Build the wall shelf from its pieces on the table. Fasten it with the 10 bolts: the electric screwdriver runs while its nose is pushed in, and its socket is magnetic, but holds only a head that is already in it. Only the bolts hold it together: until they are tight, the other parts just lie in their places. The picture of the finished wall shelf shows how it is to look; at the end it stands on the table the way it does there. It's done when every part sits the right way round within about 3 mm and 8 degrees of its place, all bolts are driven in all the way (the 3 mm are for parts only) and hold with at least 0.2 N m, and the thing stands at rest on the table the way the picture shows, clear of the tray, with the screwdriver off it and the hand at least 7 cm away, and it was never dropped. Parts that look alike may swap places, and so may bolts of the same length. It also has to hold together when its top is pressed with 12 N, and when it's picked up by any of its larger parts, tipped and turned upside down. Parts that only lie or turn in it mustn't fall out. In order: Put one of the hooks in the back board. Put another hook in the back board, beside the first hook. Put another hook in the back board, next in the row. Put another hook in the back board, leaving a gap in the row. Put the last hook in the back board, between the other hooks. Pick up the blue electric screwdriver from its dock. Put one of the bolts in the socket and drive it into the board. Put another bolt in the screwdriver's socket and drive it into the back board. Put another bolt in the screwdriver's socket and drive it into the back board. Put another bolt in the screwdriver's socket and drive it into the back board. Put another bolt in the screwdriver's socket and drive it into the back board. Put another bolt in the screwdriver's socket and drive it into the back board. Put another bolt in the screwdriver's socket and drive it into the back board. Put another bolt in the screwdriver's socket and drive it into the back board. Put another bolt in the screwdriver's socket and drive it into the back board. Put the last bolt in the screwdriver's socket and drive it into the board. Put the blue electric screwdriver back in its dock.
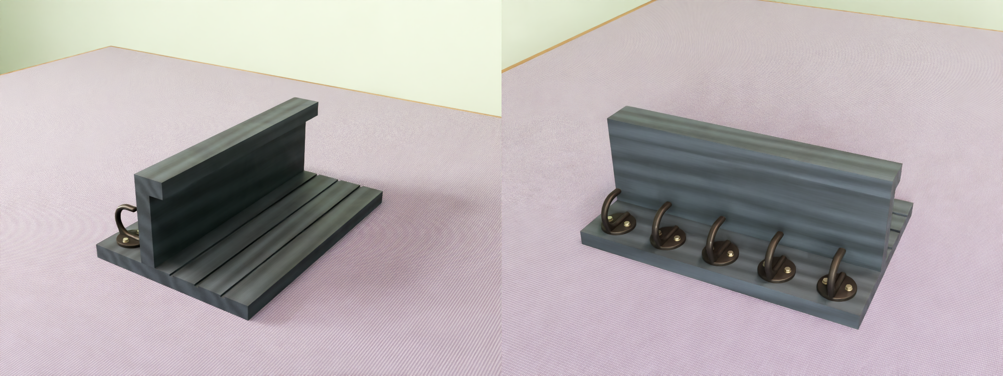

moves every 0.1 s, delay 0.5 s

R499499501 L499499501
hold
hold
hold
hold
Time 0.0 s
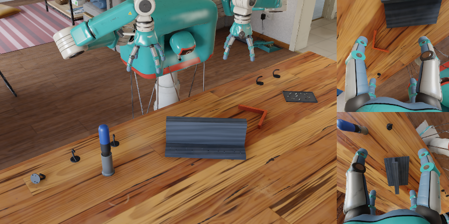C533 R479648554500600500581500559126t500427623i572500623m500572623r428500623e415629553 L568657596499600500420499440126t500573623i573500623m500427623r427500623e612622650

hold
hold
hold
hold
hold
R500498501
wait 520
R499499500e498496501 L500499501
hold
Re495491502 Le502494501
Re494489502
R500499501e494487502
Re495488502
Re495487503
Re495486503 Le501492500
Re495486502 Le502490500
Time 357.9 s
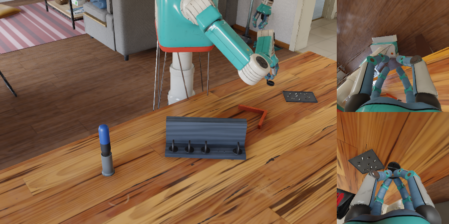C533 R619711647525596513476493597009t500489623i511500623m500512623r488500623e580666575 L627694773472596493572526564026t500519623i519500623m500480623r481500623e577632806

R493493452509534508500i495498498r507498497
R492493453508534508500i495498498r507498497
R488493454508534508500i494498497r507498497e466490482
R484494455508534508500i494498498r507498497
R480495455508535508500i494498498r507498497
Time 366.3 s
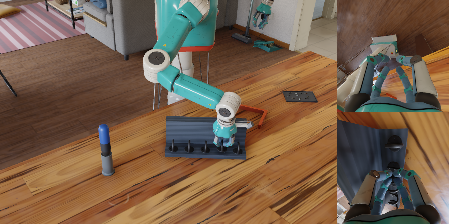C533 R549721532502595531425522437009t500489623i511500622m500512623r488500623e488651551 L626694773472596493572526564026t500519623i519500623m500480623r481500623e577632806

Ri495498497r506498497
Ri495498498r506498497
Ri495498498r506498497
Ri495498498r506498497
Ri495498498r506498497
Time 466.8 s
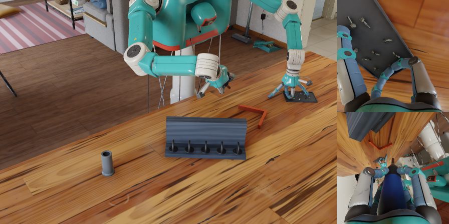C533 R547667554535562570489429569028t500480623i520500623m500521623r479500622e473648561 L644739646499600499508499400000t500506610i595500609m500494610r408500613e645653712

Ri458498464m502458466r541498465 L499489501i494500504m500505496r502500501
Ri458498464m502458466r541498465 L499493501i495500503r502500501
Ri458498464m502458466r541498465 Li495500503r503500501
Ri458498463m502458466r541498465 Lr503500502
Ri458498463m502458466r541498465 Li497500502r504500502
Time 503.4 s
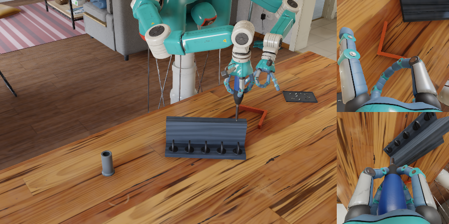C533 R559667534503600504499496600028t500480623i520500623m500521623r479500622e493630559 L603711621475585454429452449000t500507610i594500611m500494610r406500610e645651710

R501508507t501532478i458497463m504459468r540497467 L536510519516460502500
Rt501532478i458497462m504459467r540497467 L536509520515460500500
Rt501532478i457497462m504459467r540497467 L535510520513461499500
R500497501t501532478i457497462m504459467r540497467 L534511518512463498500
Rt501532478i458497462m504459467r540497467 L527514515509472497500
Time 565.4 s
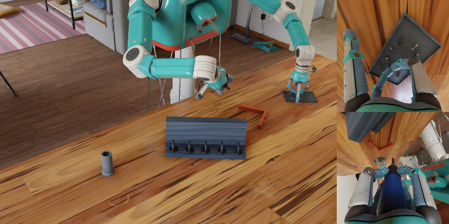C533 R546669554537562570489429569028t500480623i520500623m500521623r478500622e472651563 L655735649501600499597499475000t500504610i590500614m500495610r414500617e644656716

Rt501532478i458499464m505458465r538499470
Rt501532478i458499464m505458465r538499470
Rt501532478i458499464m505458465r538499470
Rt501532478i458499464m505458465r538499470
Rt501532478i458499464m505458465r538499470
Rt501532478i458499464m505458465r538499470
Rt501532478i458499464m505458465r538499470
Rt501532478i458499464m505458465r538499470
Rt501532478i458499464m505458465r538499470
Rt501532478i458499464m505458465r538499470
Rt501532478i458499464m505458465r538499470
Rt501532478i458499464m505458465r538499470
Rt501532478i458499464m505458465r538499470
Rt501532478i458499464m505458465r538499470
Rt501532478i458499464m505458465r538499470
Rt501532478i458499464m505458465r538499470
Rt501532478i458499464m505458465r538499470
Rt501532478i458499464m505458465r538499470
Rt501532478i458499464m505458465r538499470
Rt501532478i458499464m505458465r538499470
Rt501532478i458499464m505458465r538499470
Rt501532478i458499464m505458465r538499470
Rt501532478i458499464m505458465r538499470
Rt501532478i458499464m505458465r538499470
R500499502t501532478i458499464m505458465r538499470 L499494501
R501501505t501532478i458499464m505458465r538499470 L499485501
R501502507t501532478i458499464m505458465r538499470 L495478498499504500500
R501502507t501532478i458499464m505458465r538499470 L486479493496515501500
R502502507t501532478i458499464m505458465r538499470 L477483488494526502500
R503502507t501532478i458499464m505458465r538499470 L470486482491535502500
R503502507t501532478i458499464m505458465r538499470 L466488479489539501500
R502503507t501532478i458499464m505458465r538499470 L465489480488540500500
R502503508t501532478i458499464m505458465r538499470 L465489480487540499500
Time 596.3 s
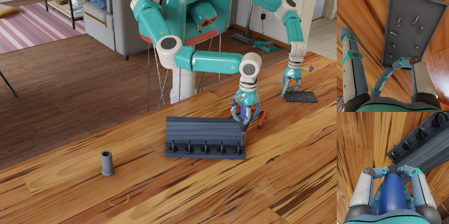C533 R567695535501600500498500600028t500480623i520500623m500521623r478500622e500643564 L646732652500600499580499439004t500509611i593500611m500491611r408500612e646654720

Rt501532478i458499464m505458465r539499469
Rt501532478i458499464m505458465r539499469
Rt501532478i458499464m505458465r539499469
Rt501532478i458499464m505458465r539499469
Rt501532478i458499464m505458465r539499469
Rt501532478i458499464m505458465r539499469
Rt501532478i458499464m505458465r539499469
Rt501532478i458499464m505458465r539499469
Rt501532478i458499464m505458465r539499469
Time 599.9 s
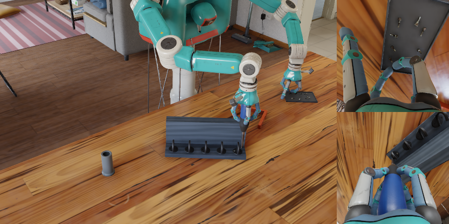C533 R567695535501600500498500600028t500480623i520500623m500521623r478500622e500643564 L647734652500600499579499439004t500509611i593500611m500491611r408500612e645655720

R499501501t501532478i458499464m505458465r539499469
R499500501t501532478i458499464m505458465r539499469
R499501501t501532478i458499465m505458465r539499469
R499503501t501532478i458499465m505458465r539499469
R499505501t501532478i458499465m505458465r539499469
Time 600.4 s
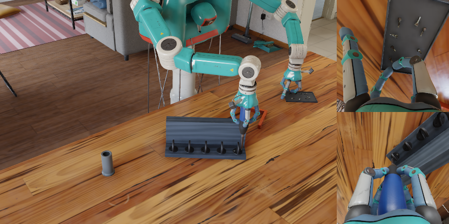C533 R567698535501600500499500600028t500480623i520500623m500521623r478500622e500644565 L647734652500600499579499439004t500509611i593500611m500491611r408500612e645655720

R500498500t501532478i458499465m505458465r539499469
R499496501t501532478i458499465m505458465r539499469
Rt501532478i458499465m505458465r539499469
Rt501532478i458499464m505458465r539499469
Rt501532478i458499464m505458465r539499469
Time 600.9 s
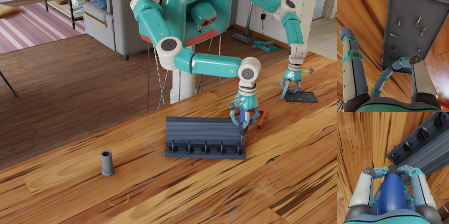C533 R567699535501600500499500600028t500480623i520500622m500521623r478500622e500644565 L647734652500600499579499439004t500509611i593500611m500491611r408500612e645655720

Rt501532478i458499464m505458465r539499469
Rt501532478i458499465m505458465r539499469
Rt501532478i458499465m505458465r539499469
Rt501532478i458499464m505458465r539499469
Rt501532478i458499464m505458465r539499469
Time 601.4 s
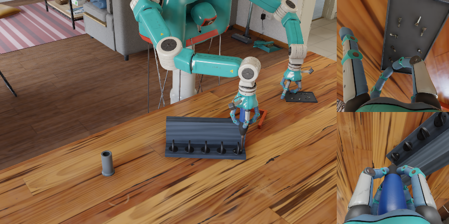C533 R567699535501600500499500600028t500480623i520500622m500521623r478500622e500644565 L647734652500600499579499439004t500509611i593500611m500491611r408500612e645655720

Rt501532478i458499464m505458465r539499469
Rt501532478i458499464m505458465r539499469
Rt501532478i458499464m505458465r539499469
R499498501t501532478i458499464m505458465r539499469
R499496501500499501500t501532478i458499464m505458465r539499469
R499494501t501532478i458499464m505458465r539499469
R500490500t501532478i458499464m505458465r539499469
R500488500t501532478i458499465m505458465r539499469
R500489500t501532478i458499465m505458465r539499469
R500492500t501532478i458499464m505458465r539499469
Rt501532478i458499464m505458465r539499469
R499496501t501532478i458499464m505458465r539499469
Rt501532478i458499465m505458465r539499469
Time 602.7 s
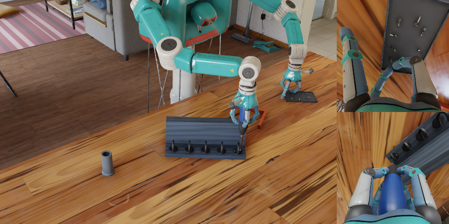C533 R567697535500600500498500600028t500480623i520500623m500521623r478500622e500644564 L647734652500600499579499439004t500509611i593500611m500491611r408500612e645655720

Rt501532478i458499465m505458465r539499469
Rt501532478i458499464m505458465r539499469
Rt501532478i458499464m505458465r539499469
Rt501532478i458499464m505458465r539499469
Rt501532478i458499465m505458465r539499469
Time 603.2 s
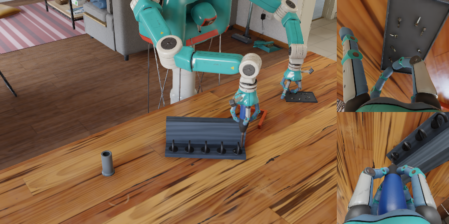C533 R567695534500600500498500600028t500480623i520500623m500521623r478500622e500643564 L647734652500600499579499439004t500509611i593500611m500491611r408500612e645655720

Rt501532478i458499465m505458465r539499469
Rt501532478i458499464m505458465r539499469
Rt501532478i458499464m505458465r539499469
Rt501532478i458499464m505458465r539499469
Rt501532478i458499465m505458465r539499469
Rt501532478i458499465m505458465r539499469
Rt501532478i458499464m505458465r539499469
Rt501532478i458499464m505458465r539499469
Rt501532478i458499464m505458465r539499469
Rt501532478i458499465m505458465r539499469
Rt501532478i458499465m505458465r539499469
Rt501532478i458499464m505458465r539499469
Rt501532478i458499464m505458465r539499469
Rt501532478i458499464m505458465r539499469
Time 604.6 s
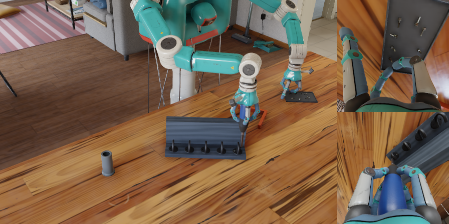C533 R567695535500600500498500600028t500480623i520500623m500521623r478500622e500643564 L647734652500600499579499439004t500509611i593500611m500491611r408500612e645655720

Rt501532478i458499465m505458465r539499469
Rt501532478i458499465m505458465r539499469
Rt501532478i458499464m505458465r539499469
Rt501532478i458499464m505458465r539499469
Rt501532478i458499464m505458465r539499469
Rt501532478i458499465m505458465r539499469
Rt501532478i458499465m505458465r539499469
Rt501532478i458499464m505458465r539499469
Rt501532478i458499464m505458465r539499469
Rt501532478i458499464m505458465r539499469
Rt501532478i458499465m505458465r539499469
R500498501t501532478i458499465m505458465r539499469
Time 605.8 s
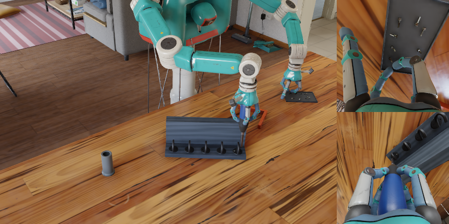C533 R567695534500600500498500600028t500480623i520500623m500521623r478500622e500643564 L647734652500600499579499439004t500509611i593500611m500491611r408500612e645655720

R500500502t501532478i458499464m505458465r539499469
R500501502t501532478i458499464m505458465r539499469
R499502501t501532478i458499464m505458465r539499469
R499502501t501532478i458499465m505458465r539499469
R499502501t501532478i458499465m505458465r539499469
R499501501t501532478i458499464m505458465r539499469
R499501501t501532478i458499464m505458465r539499469
R499501501t501532478i458499465m505458465r539499469
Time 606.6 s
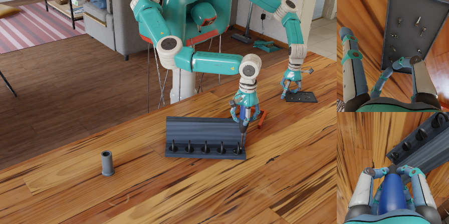C533 R567696535500600500498500600028t500480623i520500623m500521623r478500622e500643564 L647734652500600499579499439004t500509611i593500611m500491611r408500612e645655720

R499502501t501532478i458499465m505458465r539499469
R499502500t501532478i458499464m505458465r539499469
R499502500t501532478i458499464m505458465r539499469
R499500501t501532478i458499464m505458465r539499469
R499499501t501532478i458499465m505458465r539499469
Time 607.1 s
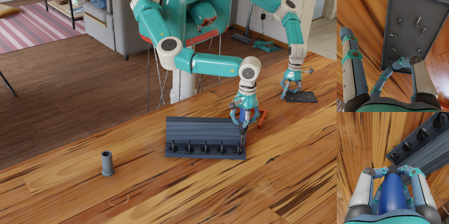C533 R567699535500600500498500600028t500480623i520500623m500521623r478500622e500644565 L647734652500600499579499439004t500509611i593500611m500491611r408500612e645655720

Rt501532478i458499465m505458465r539499469
Rt501532478i458499465m505458465r539499469
Rt501532478i458499464m505458465r539499469
Rt501532478i458499464m505458465r539499469
Rt501532478i458499465m505458465r539499469
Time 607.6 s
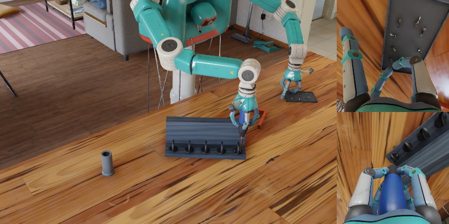C533 R567700535500600500498500600028t500480623i520500623m500521623r478500622e501645565 L647734652500600499579499439004t500509611i593500611m500491611r408500612e645655720

Rt501532478i458499465m505458465r539499469
Rt501532478i458499465m505458465r539499469
Rt501532478i458499464m505458465r539499469
R500500501t501532478i458499464m505458465r539499469
R500501501t501532478i458499465m505458465r539499469
R500502501t501532478i458499465m505458465r539499469
R500503501t501532478i458499465m505458465r539499469
R500503501t501532478i458499465m505458465r539499469
R499503501t501532478i458499465m505458465r539499469
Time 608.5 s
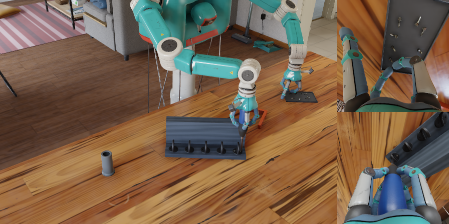C533 R567700535500600500498500600028t500480623i520500623m500521623r478500622e501645565 L647734652500600499579499439004t500509611i593500611m500491611r408500612e645655720

R499503501t501532478i458499466m505458465r539499469
R499503501t501532478i458499465m505458465r539499469
R499504501t501532478i458499465m505458465r539499469
R499504501t501532478i458499465m505458465r539499469
R499504501t501532478i458499466m505458465r539499469
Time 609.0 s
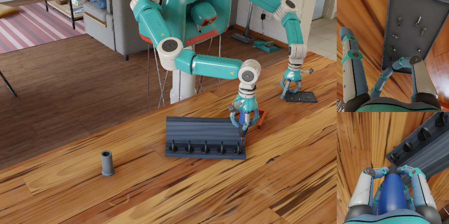C533 R567701535500600500498500600028t500480623i520500622m500521623r478500622e501645565 L647734652500600499579499439004t500509611i593500611m500491611r408500612e645655720

R499505500t501532478i458499466m505458465r539499469
Rt501532478i458499465m505458465r539499469
Rt501532478i458499465m505458465r539499469
Rt501532478i458499466m505458465r539499469
Rt501532478i458499466m505458465r539499469
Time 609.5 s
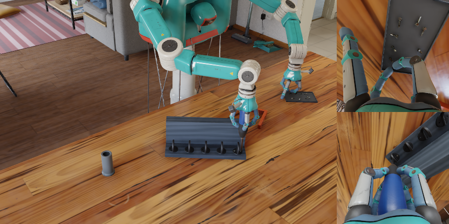C533 R567702535500600499498501600028t500480623i520500622m500521623r478500622e501646565 L647734652500600499579499439004t500509611i593500611m500491611r408500612e645655720

Rt501532478i458499466m505458465r539499469
Rt501532478i458499465m505458465r539499469
R500504501t501532478i458499465m505458465r539499469
Rt501532478i458499465m505458465r539499469
Rt501532478i459499466m505458465r539499469
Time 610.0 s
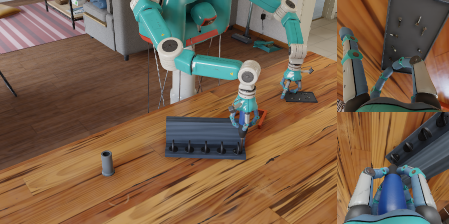C533 R567702535501600500498500600028t500480623i520500622m500521623r478500622e501646566 L647734652500600499579499439004t500509611i593500611m500491611r408500612e645655720

Rt501532478i459499466m505458465r539499469
Rt501532478i458499466m505458465r539499469
Rt501532478i458499465m505458465r539499469
Rt501532478i458499465m505458465r539499469
R499503501t501532478i458499466m505458465r539499469
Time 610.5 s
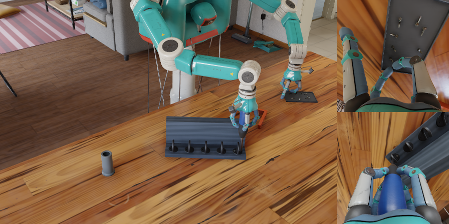C533 R567702535500600500498500600028t500480623i520500622m500521623r479500622e501646566 L647734652500600499579499439004t500509611i593500611m500491611r408500612e645655720

Rt501532478i458499466m505458465r539499469
Rt501532478i458499465m505458465r539499469
Rt501532478i458499465m505458465r539499469
Rt501532478i458499465m505458465r539499469
Rt501532478i458499466m505458465r539499469
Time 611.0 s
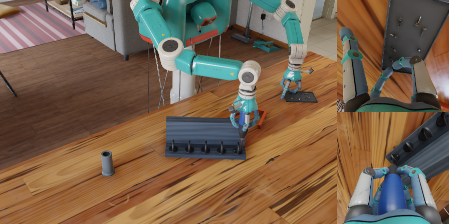C533 R567702535500600500498500600028t500480623i520500622m500521623r478500622e502646566 L647734652500600499579499439004t500509611i593500611m500491611r408500612e645655720

Rt501532478i458499466m505458465r539499469
Rt501532478i458499465m505458465r539499469
Rt501532478i458499465m505458465r539499469
Rt501532478i458499465m505458465r539499469
Rt501532478i458499465m505458465r539499469
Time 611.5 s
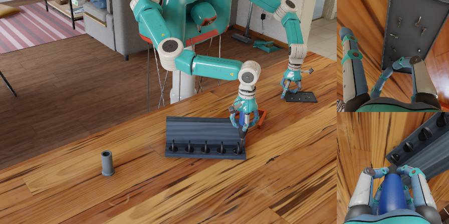C533 R567702535500600500498500600028t500480623i520500622m500521623r478500622e501646566 L647734652500600499579499439004t500509611i593500611m500491611r408500612e645655720

Rt501532478i458499466m505458465r539499469
Rt501532478i458499466m505458465r539499469
Rt501532478i458499465m505458465r539499469
Rt501532478i458499465m505458465r539499469
Rt501532478i458499465m505458465r539499469
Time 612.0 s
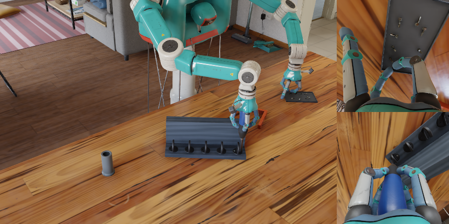C533 R567702535500600500497500600028t500480623i520500622m500521623r478500622e501646566 L647734652500600499579499439004t500509611i593500611m500491611r408500612e645655720

Rt501532477i458499465m505458464r539499469
Rt501532477i458499465m505458464r539499469
Rt501532478i458499466m505458465r539499469
Rt501532478i458499466m505458465r539499469
Rt501532478i458499465m505458465r539499469
Rt501532478i458499465m505458465r539499469
Rt501532478i458499465m505458465r539499469
Rt501532478i458499465m505458464r539499469
Rt501532478i458499465m505458464r539499469
Rt501532478i458499466m505458465r539499469
Rt501532478i458499466m505458465r539499469
Rt501532478i458499465m505458465r539499469
Rt501532478i458499465m505458465r539499469
Rt501532478i458499465m505458465r539499469
Rt501532478i458499465m505458464r539499469
Rt501532478i458499465m505458464r539499469
Rt501532478i458499465m505458464r539499469
Rt501532478i458499465m505458465r539499469
Rt501532478i458499465m505458465r539499469
Rt501532478i458499465m505458464r539499469
Rt501532478i458499465m505458464r539499469
Rt501532478i458499465m505458464r539499469
Rt501532478i458499465m505458465r539499469
Rt501532478i458499465m505458465r539499469
R499504501t501532478i458499465m505458464r539499469
R499505501501501501500t501532478i458499465m505458464r539499469
Rt501532478i459499466m505458465r539499469
Rt501532478i458499465m505458465r539499469
R498505501500500500500t501532478i458499465m505458465r539499469
Rt501532478i458499465m505458465r539499469
Rt501532478i458499466m505458465r539499469
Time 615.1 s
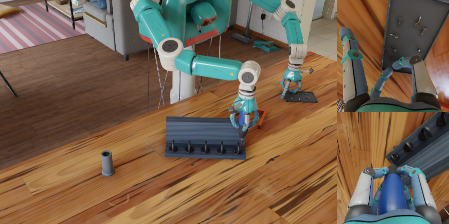C533 R567703535500600500498500600028t500480623i520500622m500521623r478500622e501646566 L647734652500600499579499439004t500509611i593500611m500491611r408500612e645655720

Rt501532478i458499465m504458465r539499469
Rt501532478i458499465m504458465r539499469
Rt501532478i458499465m504458465r539499469
Rt501532478i458499465m504458465r539499469
Rt501532478i458499465m504458465r539499469
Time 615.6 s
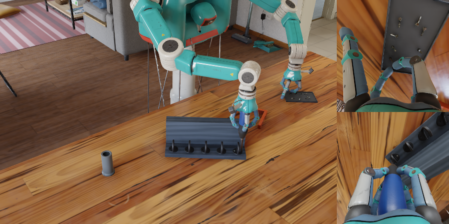C533 R567703535500600500498500600028t500480623i520500622m500521623r478500622e502646566 L647734652500600499579499439004t500509611i593500611m500491611r408500612e645655720

Rt501532478i458499466m504458465r539499469
Rt501532478i458499466m504458465r539499469
Rt501532478i458499465m504458465r539499469
Rt501532478i458499465m504458465r539499469
Rt501532478i458499465m504458465r539499469
R499506501t501532478i458499465m504458465r539499469
Rt501532478i458499465m504458465r539499469
Rt501532478i459499466m504458465r539499469
Rt501532478i459499466m504458465r539499469
Rt501532478i458499466m504458465r539499470
Rt501532478i458499465m504458465r539499469
Rt501532478i458499465m504458465r539499469
Rt501532478i458499466m504458465r539499469
Rt501532478i459499466m504458465r539499469
Rt501532478i458499466m504458465r539499469
Rt501532478i458499465m504458465r539499469
Rt501532478i458499465m504458465r539499469
Rt501532478i458499466m504458465r539499469
Rt501532478i459499466m504458465r539499469
Rt501532478i458499466m504458465r539499469
Rt501532478i458499465m504458465r539499469
R498506501t501532478i458499465m504458465r539499469
Rt501532478i459499466m504458465r539499469
Rt501532478i458499466m504458465r539499470
Rt501532478i458499465m504458465r539499469
Rt501532478i458499465m504458465r539499469
Rt501532477i458499465m504458464r539499469
Rt501532478i458499466m504458465r539499470
Rt501532478i458499466m504458465r539499469
Rt501532478i458499465m504458465r539499469
Rt501532478i458499465m504458465r539499469
Rt501532478i458499465m504458465r539499469
Rt501532478i458499466m504458465r539499470
Rt501532478i458499466m504458465r539499470
Rt501532478i458499465m504458465r539499469
Rt501532478i458499465m504458465r539499469
R499507501t501532478i458499465m504458465r539499469
Rt501532478i458499466m504458465r539499470
Rt501532478i459499466m504458465r539499469
Rt501532478i459499466m504458465r539499469
Rt501532478i458499466m504458465r539499470
Rt501532477i458499465m504458464r539499469
Rt501532478i458499466m504458465r539499470
